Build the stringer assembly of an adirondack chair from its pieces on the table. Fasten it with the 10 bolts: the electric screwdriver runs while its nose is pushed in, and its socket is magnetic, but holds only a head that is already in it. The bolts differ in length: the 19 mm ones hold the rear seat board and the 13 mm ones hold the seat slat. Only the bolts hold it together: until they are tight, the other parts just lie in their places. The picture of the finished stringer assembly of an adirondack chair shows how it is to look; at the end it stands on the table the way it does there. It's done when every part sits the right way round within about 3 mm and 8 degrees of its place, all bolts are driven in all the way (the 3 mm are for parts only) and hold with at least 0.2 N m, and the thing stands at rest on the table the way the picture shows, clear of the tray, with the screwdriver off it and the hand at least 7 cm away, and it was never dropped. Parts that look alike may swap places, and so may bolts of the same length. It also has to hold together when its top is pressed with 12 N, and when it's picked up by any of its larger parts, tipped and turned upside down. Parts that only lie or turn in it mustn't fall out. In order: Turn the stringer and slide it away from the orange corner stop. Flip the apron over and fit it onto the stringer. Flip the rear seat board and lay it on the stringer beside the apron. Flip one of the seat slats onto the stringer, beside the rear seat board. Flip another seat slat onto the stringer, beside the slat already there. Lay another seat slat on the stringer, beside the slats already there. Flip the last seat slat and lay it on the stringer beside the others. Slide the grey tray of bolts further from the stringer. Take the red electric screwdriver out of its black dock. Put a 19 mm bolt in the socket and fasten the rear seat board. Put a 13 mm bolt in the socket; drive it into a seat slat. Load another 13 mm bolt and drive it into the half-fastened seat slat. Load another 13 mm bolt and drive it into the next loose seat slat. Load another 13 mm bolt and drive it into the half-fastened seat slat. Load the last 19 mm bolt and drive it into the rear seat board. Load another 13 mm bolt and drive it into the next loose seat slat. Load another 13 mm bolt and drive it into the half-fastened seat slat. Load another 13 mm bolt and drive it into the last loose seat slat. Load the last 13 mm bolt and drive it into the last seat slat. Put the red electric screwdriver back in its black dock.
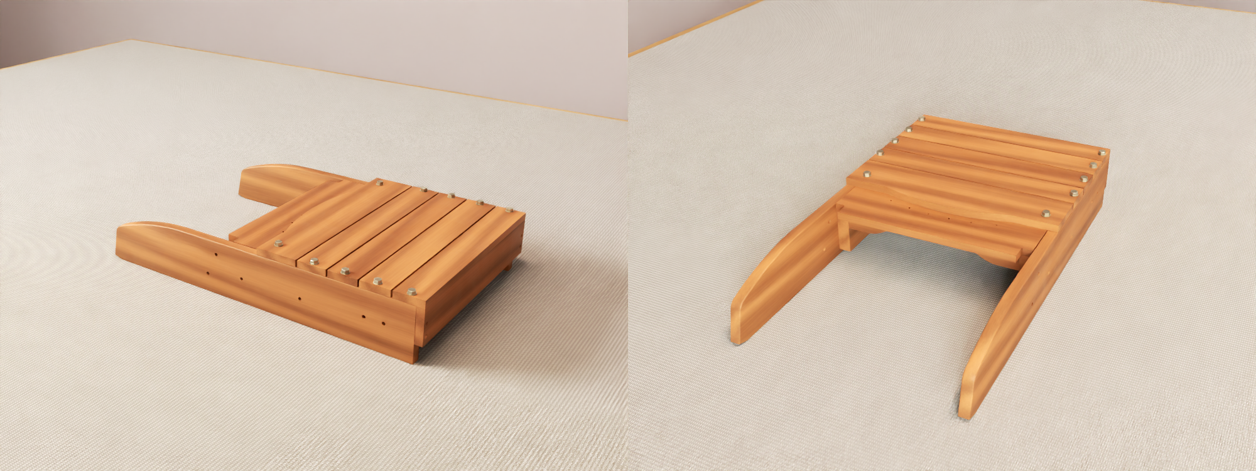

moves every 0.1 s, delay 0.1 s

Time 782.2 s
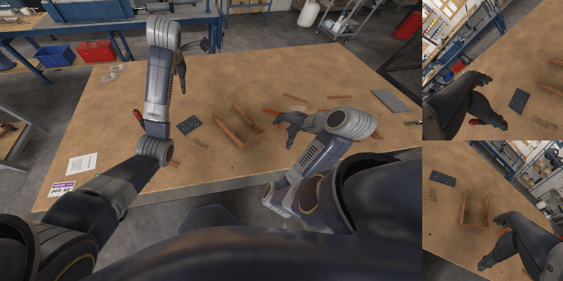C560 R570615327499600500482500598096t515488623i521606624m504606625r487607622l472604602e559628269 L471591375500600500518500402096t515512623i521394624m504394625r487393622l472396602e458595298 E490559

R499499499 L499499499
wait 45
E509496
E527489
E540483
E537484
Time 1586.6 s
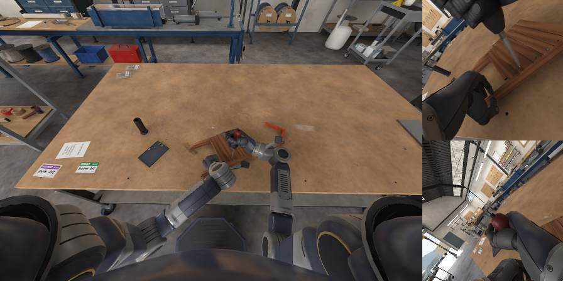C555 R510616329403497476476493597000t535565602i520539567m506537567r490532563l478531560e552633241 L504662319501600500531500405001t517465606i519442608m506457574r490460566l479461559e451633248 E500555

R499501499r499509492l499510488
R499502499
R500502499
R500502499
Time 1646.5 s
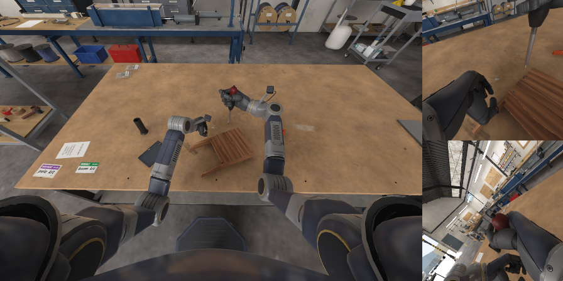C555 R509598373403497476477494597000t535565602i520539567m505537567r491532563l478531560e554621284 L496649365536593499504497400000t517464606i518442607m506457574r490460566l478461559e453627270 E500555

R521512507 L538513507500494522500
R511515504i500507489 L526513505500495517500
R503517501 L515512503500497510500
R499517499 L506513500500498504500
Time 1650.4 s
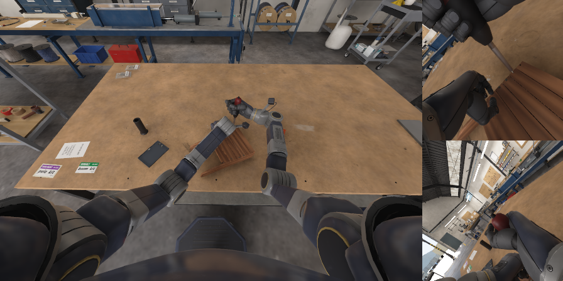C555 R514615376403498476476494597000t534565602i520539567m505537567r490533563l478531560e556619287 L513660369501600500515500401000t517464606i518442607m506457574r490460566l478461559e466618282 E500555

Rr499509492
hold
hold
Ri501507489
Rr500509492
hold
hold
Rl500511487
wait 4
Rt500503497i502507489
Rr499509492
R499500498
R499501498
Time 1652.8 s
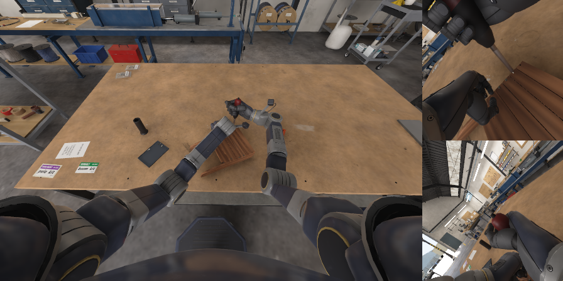C555 R514616376403498476476494597000t535565602i520539567m505537567r490532563l478531560e556619287 L513660369501600500515500401000t517464606i518442607m506457574r490460566l478461559e466618282 E500555

hold
R499499498
R499501499
R499502499
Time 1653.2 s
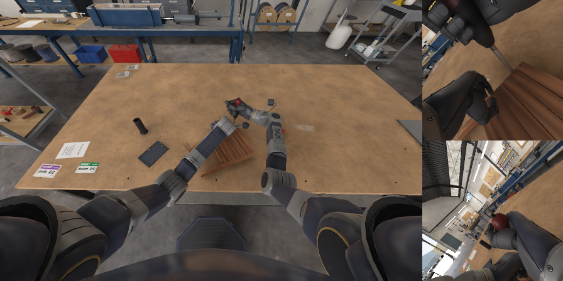C555 R514616376403498476476494597000t535565602i520539567m505537567r491532563l478531560e556619287 L513660369501600500515500401000t517464606i518442607m506457574r490460566l478461559e466618282 E500555

R500502499i501507489
R500502498
R499502498
hold
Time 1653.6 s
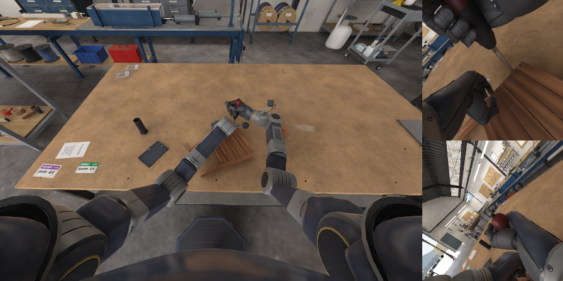C555 R514617376403498476476494597000t535565602i520539567m505537567r491532563l478531560e556619287 L513660369501600500515500401000t517464606i518442607m506457574r490460566l478461559e466618282 E500555

R499503499
R499504499
R499504499
hold
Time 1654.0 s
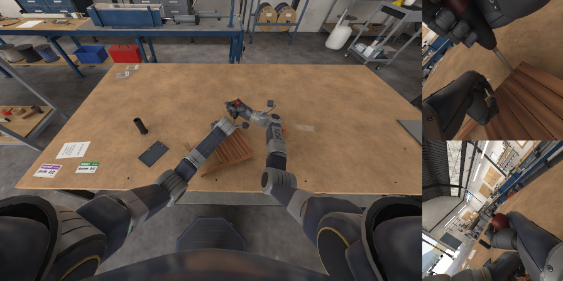C555 R514618376403499476476494597000t535565602i520539567m505537567r491532563l478531560e556619287 L513660370501600500515500401000t517464606i518442607m506457574r490460566l478461559e466618282 E500555

Ri501507489
R500503499
hold
R500503499t498502498r500509492l500511488
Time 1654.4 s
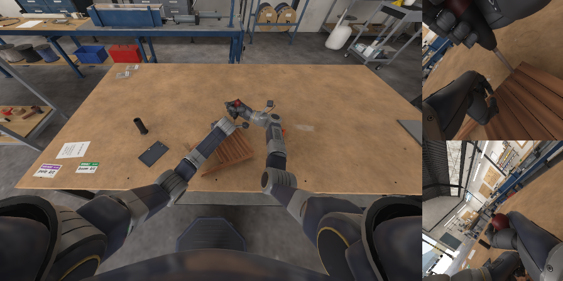C555 R514618376403499476476494597000t535565602i520539567m505537567r491532563l478531560e556619287 L513660370501600500515500401000t517464606i518442607m506457574r490460566l478461559e466618282 E500555

hold
R500503499
Rr499509492
hold
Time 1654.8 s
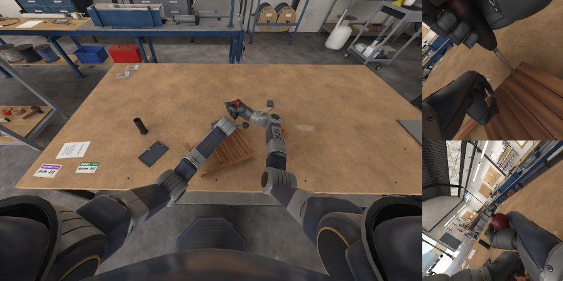C555 R514618376403499476476494597000t534565601i520539567m506537567r491533563l478531560e556619287 L513660370501600500515500401000t517464606i518442607m506457574r490460566l478461559e466618282 E500555

R500503499
Rt499503499
hold
R500503499
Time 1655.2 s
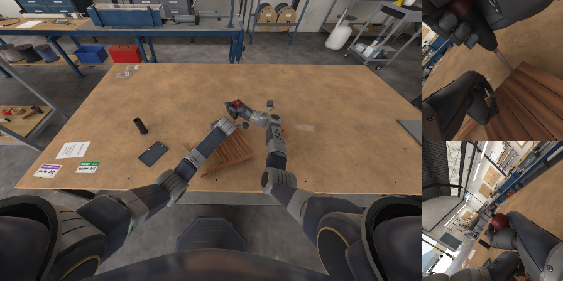C555 R514619376403499476476494597000t534565601i520539567m506537567r491533563l478531560e556618287 L513660370501600500515500401000t517464606i518442607m506457574r490460566l478461559e466618282 E500555

Rl499510487
Rr498509492
R500503499
hold
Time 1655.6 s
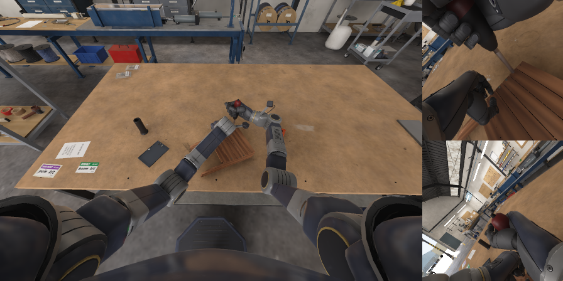C555 R514619376403499476476494597000t534565602i520539567m506537567r491533563l478531560e556618287 L513660370501600500515500401000t517464606i518442607m506457574r490460566l478461559e466618282 E500555

R500503498
hold
R500504499t500503498
Rr499509492
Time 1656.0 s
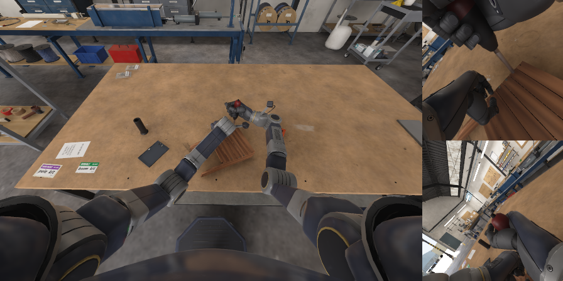C555 R514619376403499476476494597000t534565602i520539567m506537567r490533563l478531560e556619287 L513660370501600500515500401000t517464606i518442607m506457574r490460566l478461559e466618282 E500555

hold
hold
hold
hold
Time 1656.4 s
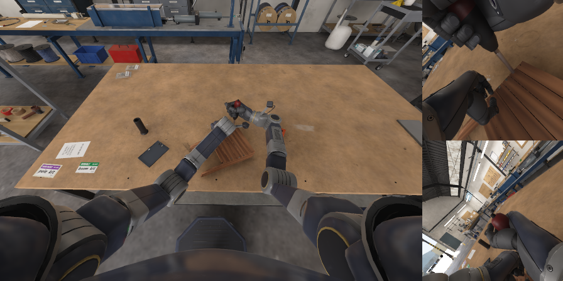C555 R514619376403499476476494597000t535565602i520539567m506537567r491533563l478531560e556618288 L513660370501600500515500401000t517464606i518442607m506457574r490460566l478461559e466618282 E500555

Rt499503498
R500504499
hold
hold
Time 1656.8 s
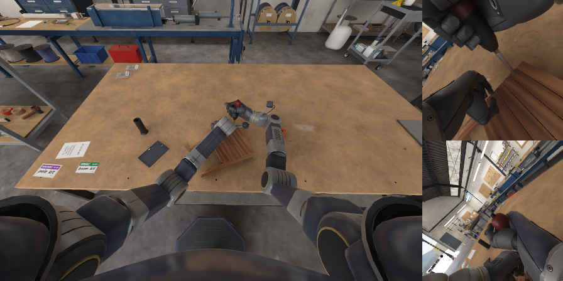C555 R514619376403499476476494597000t535565602i520539567m506537567r491533563l478531560e556618288 L513660370501600500515500401000t517464606i518442607m506457574r490460566l478461559e466618282 E500555

hold
hold
hold
R500504498
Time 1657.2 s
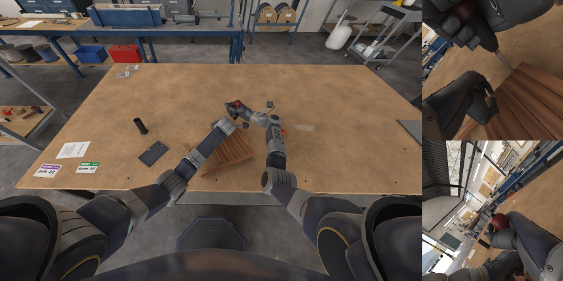C555 R514619376403499476476494597000t535565602i520539567m506537567r491533563l478531560e556618288 L513660370501600500515500401000t517464606i518442607m506457574r490460566l478461559e466618282 E500555

R500504499m499507492
hold
hold
hold
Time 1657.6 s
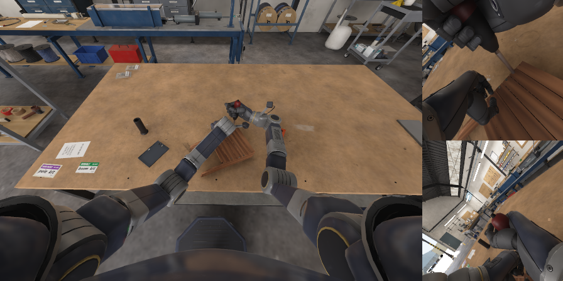C555 R514620376403499476476494597000t535565602i520539567m505537567r491533563l478531560e556618288 L513660370501600500515500401000t517464606i518442607m506457574r490460566l478461559e466618282 E500555

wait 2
Rm500506491
Re477494508
L499499499
L496496500
R499502498l500511488 L491493500
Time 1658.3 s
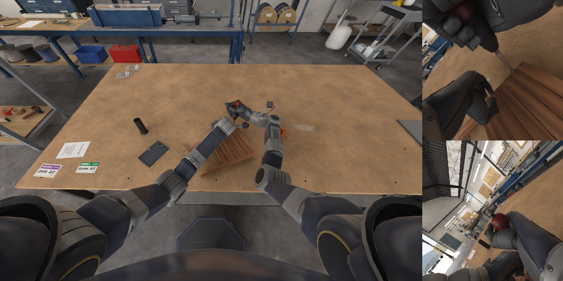C555 R514619377403499477477494597000t535565602i520539567m505537567r491533563l478531560e550617289 L512660370501600500515500401000t517464606i518442607m506457574r490460566l478461559e466618283 E500555

R500501498 L486488499
R500501498r500509492 L480485499
R500500498501500501500 L472485498500501501500
R501499495502500502500 L466488498
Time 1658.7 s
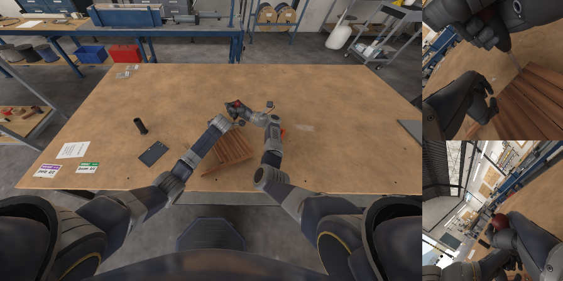C555 R514619376403499476477494597000t535565602i520539567m505537567r491533563l478531560e550617289 L507655370501600500515500401000t517464606i518442607m506457574r490460566l478461559e463620281 E500555

R503500490506500503500r499509492 L460493496500501500500
R505500486509499504500t498503498l499510488 L456497496
R506501484510500504500 L453500495500502500500
R507502483511500505500 L453501495
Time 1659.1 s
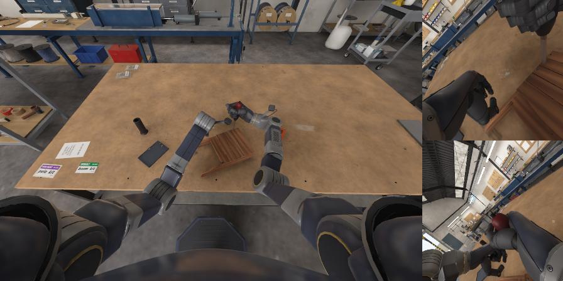C555 R516619373403497476476486596000t535565602i520539567m505537567r491533563l478531560e550619287 L490652368500600500514500401000t517464606i518442607m506457574r490460566l478461559e456624276 E500555

R507502482511500505500 L452501496500502500500
R507503483511500505500 L452501496
R506503485510499505500 L452502495500501500500
R505503487509500504500r498509492 L453502495500502500500
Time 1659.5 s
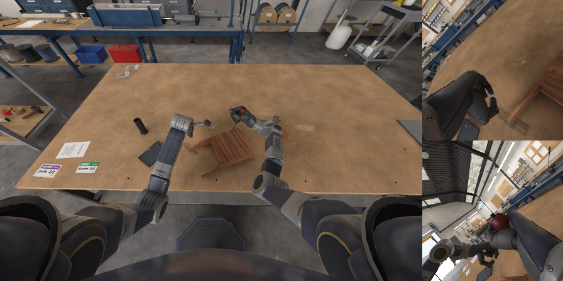C555 R519619366403495476478468592000t534565602i520539567m505537567r491533563l478531560e550621283 L469653366501600500511500401000t517464606i518442607m506457574r490460566l478461559e450628269 E500555

R503502491506500503500 L453501496
R502500496 L452501496500502501500
R501497498t499503498 L452502495
R499493500m500506490 L452502495500501500500
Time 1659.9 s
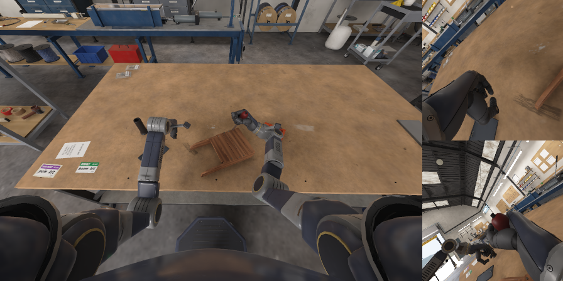C555 R521620362403493475480460589000t534565602i520539567m505537567r490533563l478531560e550622282 L448653364500600500508500400000t517464606i518442607m506457574r490460566l478461559e445629265 E500555

R498486504497500499500 L453501495500502500500
R496481509493500497500l499510487 L452500495500502500500
R492478515489499495500i501508490 L452501495
R490478519487500493500r499509491 L452501495500501500500
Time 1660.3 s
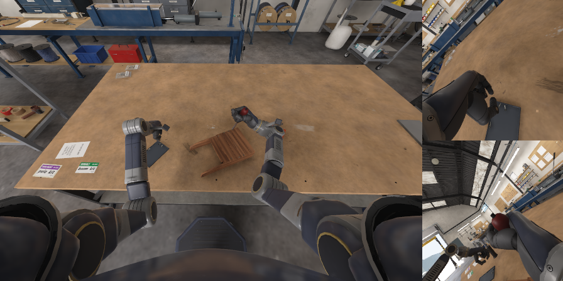C555 R520616364403493475479466592000t534565602i520539567m505537567r490533563l478531560e549622282 L427654362500600500506500400000t517464606i518442607m506457574r490460566l478461559e442629264 E500555

R491478521486500493500 L452502495500502500500
R492479519487500494500 L454501495
R494483514490501495500 L458501495500501500500
R497489508493501496500t500503499l500510487 L464500496500501500500
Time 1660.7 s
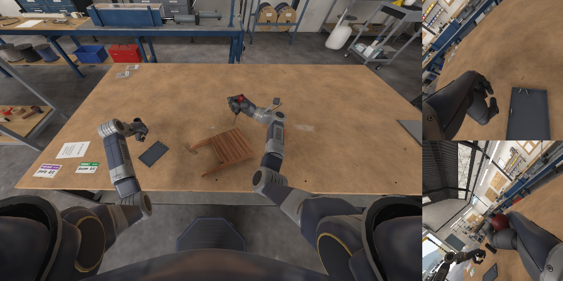C555 R516607373403496475476487596000t534565602i520539567m505537567r490532563l478531560e549618287 L406655360501600499503499400000t517464606i518442607m506457574r490460566l478461559e436627267 E500555

R499495503r500509492 L475500497500501501500
Rm501506491 L485499497
Rt499503498i501507489 L493499498
hold
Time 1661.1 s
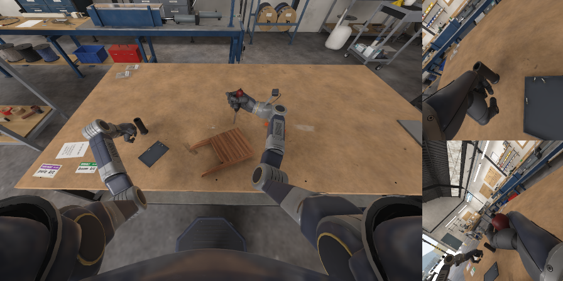C555 R515604376403498476476495597000t535565603i520539567m506537567r491533563l478531560e549617289 L395656359500600499502499400000t517464606i518442607m506457574r490460566l478461559e432625270 E500555

hold
Rm500506491
Rr499509492e497498503 Le503499503
hold
hold
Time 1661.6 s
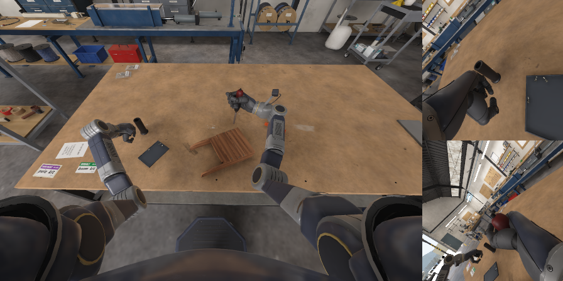C555 R515605376403498476476494597000t535565602i520539567m506537567r491533563l478531560e548617289 L394656359500600499502499400000t517464606i518442607m506457574r490460566l478461559e432625270 E500555

Rm499506491l500511487
hold
Rr498509492
hold
hold
hold
Rt499503497
hold
hold
Rm500506491r499509492
hold
Rt499503499
hold
hold
Rl499510488
Rt499503498
hold
Rr500509492
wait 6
Rr499509491
hold
hold
hold
Rr498509492
hold
Rm501506491
Ri501507488l500510487
hold
hold
Rm500506491r499509492
hold
hold
hold
Lt500501500i500499500
Rm499506491 L502500497501495500500
L504500495501489500500t500502500i499498500
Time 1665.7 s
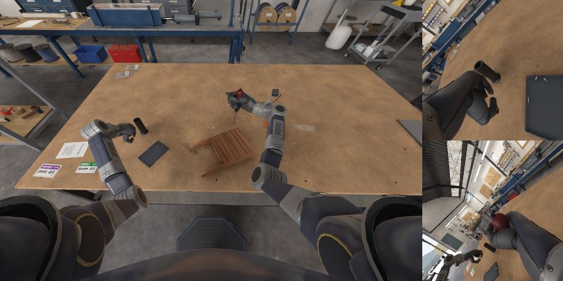C555 R515604376403498476476494597000t535565602i520539567m506537567r491533563l478531560e548617289 L394656359500600499502499400000t517464606i518442607m506457574r490460566l478461559e433625271 E500555

L508501492500482500500
L510502490500474500500t500502500i499498500
L512503488500469500500i500499500
Rr500509492 L512503487500466500500
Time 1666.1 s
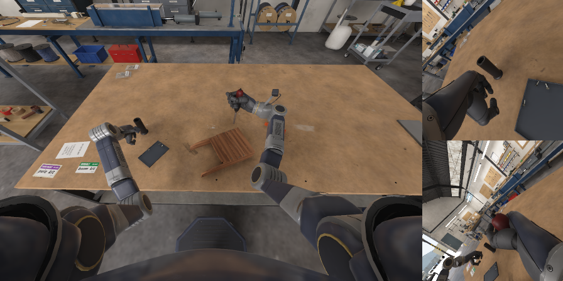C555 R515604376403498476476494597000t535565602i520539567m505537567r491533563l478531560e548617289 L397657356500600500529500404003t517466606i518440608m506457574r490460566l478461559e438628265 E500555

L512503486500465500500
Ri500507489 L512504486500465500500
L512504487500464500500
Rm500506491r499509492 L513504487500464500500
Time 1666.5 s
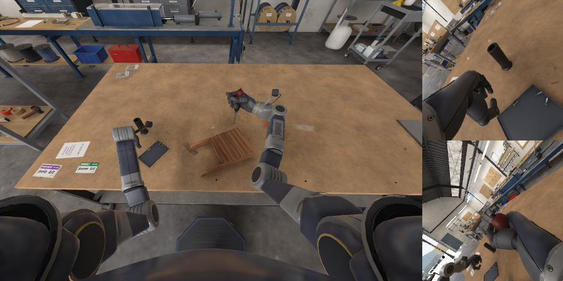C555 R515604376403498476476494597000t535565602i520539567m505537567r491533563l478531560e548617289 L401658350500600501573500431004t517467606i518439608m506457574r490460566l478461559e445631260 E500555

L512506487499466500500
L511508488499469500500
Ri501507489 L509513490500475500500
L507516493500483499500
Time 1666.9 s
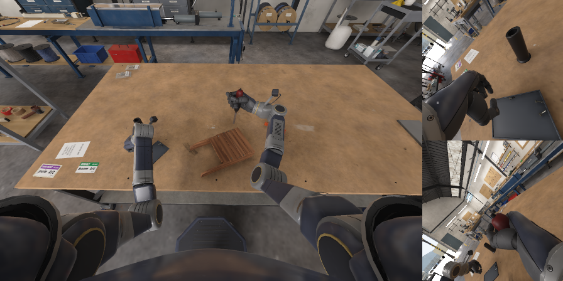C555 R514604376403498476476494597000t535565602i520539567m505537567r491533563l478531560e548617289 L406661345499600501597501476004t517467606i518439608m506457574r490460566l478461559e447630263 E500555

L504515496500491499500
L501512498500496500500
L500507498
hold
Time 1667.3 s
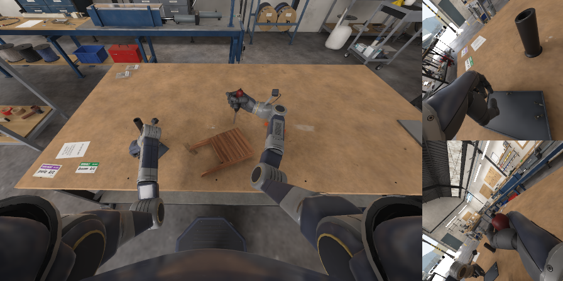C555 R514604376403498476476494597000t535565602i520539567m505537567r491533563l478531560e548617289 L408668343499600501600501493004t517467606i518439608m506457574r490460566l478461559e448630263 E500555

Rr498509492
hold
hold
hold
hold
Rr499509492
Rm501506491
Ri501507489
hold
hold
hold
Rm500506491
hold
hold
hold
Rm499506491r500509492l499510488
hold
hold
hold
hold
Rr499509492
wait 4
Rl500511488
Rm500506491
hold
Rt499502498r498509492
hold
hold
Ri502508489
hold
hold
Rl499510487
L500500500
Rr499509491 L500502504
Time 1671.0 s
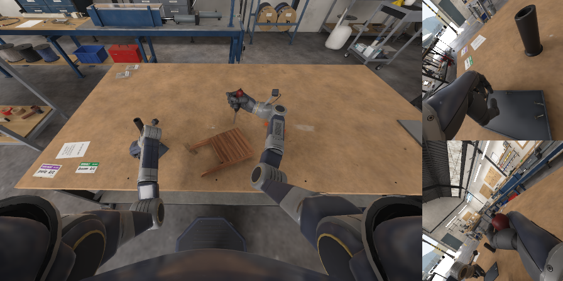C555 R515604376403498476476494597000t535565601i521539567m505537567r490533563l478531560e548617289 L408668343499600501600501493004t517467606i518439608m506457574r490460566l478461559e448630263 E500555

Rt499503499i501508490m501506491 L501504509
L502507514
L502509515500500500500
L501510510
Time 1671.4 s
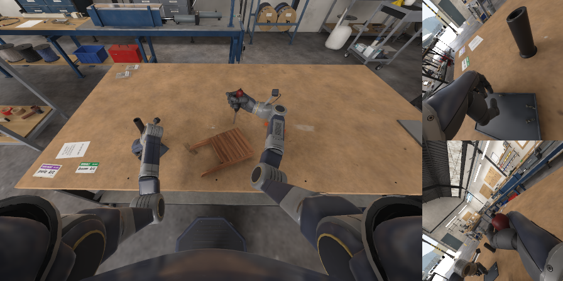C555 R515604376403498476476494597000t535565602i520539567m506537567r491532563l478531560e548617289 L409671348499600501600501493004t517467606i518439608m506457574r490460566l478461559e448629267 E500555

L501509505
R500498498i500507489m500506491r500509492 L501506501
L502503500
Rt499503498 L504501499
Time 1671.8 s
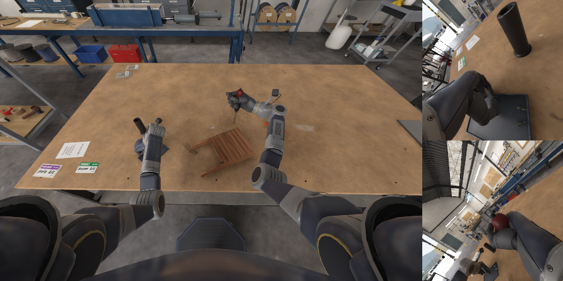C555 R515604376403498476476494597000t535565602i520539567m506537567r491533563l478531560e548617289 L409675350499600500600501493004t517467606i518439607m506457574r490460566l478461559e448628270 E500555

Rm499506491 L507500499
Rr499509492 L509500499
L509500499
L508501498i499500501
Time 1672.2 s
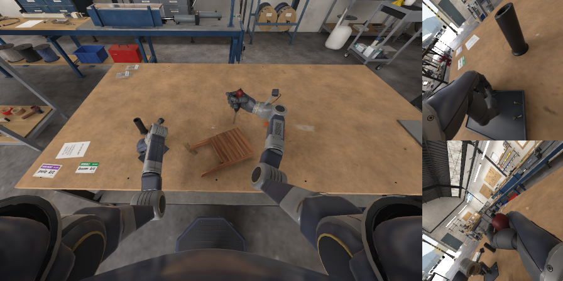C555 R515604376403498476476494597000t535565602i520539567m505537567r491533563l478531560e548617289 L412675351499600501600501492004t517467606i518439607m506457574r490460566l478461559e449628270 E500555

L508500498
Ri501507489l500511487 L506499499
Rt499503497 L503497499
L501493499
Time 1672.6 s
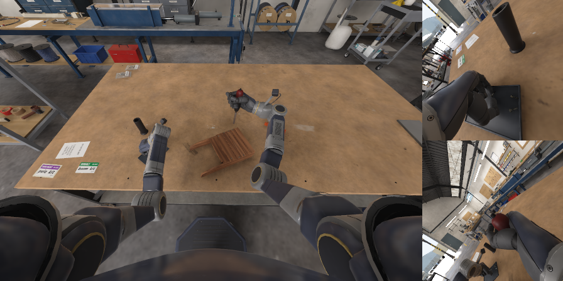C555 R515604376403498476476494597000t535565602i520539567m505537567r491533563l478531560e548617289 L415675350499600500600501493004t517467606i518439608m506457574r490460566l478461559e449628269 E500555

L500491499
L500491499
Rt499503499r498509492 L500492499
hold
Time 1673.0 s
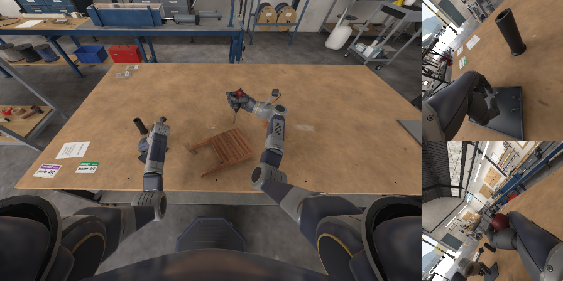C555 R515604376403498476476494597000t534566601i520539567m505537567r491533563l478531560e548617289 L415671350499600501600501493004t517467606i518439608m506457574r490460566l478461559e450628269 E500555

Rm500506491
hold
Rt499503498
hold
Rl499510487 L500499499
Rr499509492 L500499499500502500500t500499500i500502499
L499499500500506500500t501496499i501505498m500500499r500500499l500500499
L498499501501511500500t501491496i501509495m500500497r500500497l501500497
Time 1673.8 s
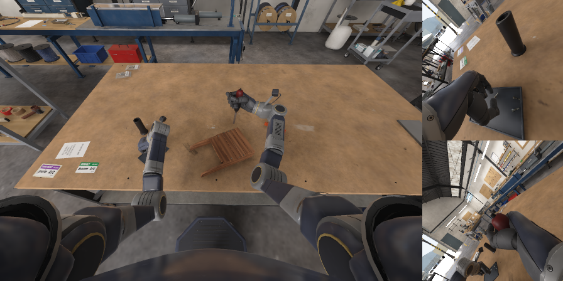C555 R515604376403498476476494597000t535565602i520539567m505537567r490533563l478531560e548617289 L415671350499600500600501491004t517467606i518439608m506457574r490460566l478461559e450628269 E500555

L498499501501519499500t501489495i502510495
Rm501507491 L497499502501526499500t501492496m500500497r500500497
L497499502502531499500t500505502i499495503m500500502r500500502l500500502
Ri502507489r500509492 L497499502502533499500t500506503i499494504l500500502
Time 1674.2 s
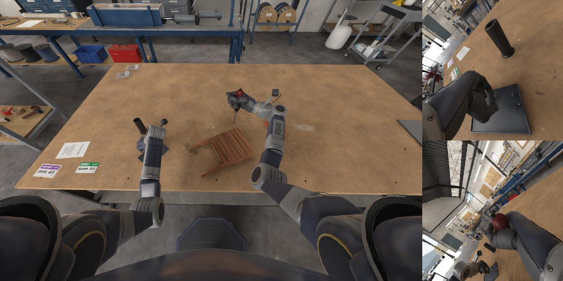C555 R515604376403498476476494597000t535565602i520539567m505537567r490533563l478531560e548617289 L414671352501600501594500465000t518459603i520447604m506457571r490460563l479461557e448630263 E500555

L496499503502534499500
L496498504502534499500m500499502r500500502l500500501
Ri501507489m500506491 L496498503501534499500l500500501
L496499503501534499500
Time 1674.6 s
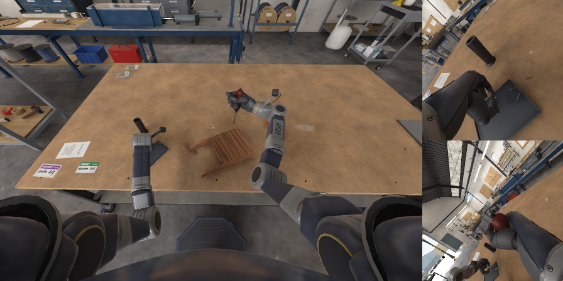C555 R515604376403498476476494597000t535565602i521539567m506537567r491533563l478531560e548617289 L413671354503600502565499424000t518464606i519441608m506457573r490460565l479461559e446632256 E500555

Rm499506491l500511487 L495499504501534499500
L495499504501535499500
Rr499509491 L496499503501535498500
L497499503501534498500
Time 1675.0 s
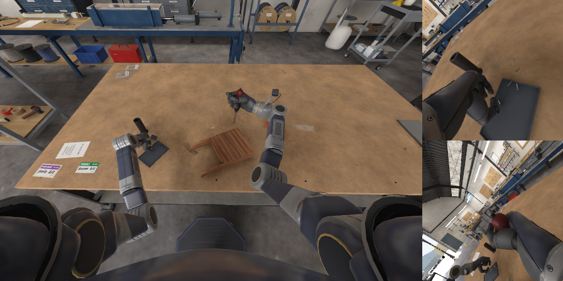C555 R515604376403498476476494597000t535565602i521539567m505537567r491533563l478531560e548617289 L411671356506600500518499402001t518465606i519441608m506456574r490460566l479461559e442631259 E500555

L497498504500534498500
Ri500507489r498509492 L497498504500535499500
Rl499510487 L496498504500535499500
L496499503500533499500
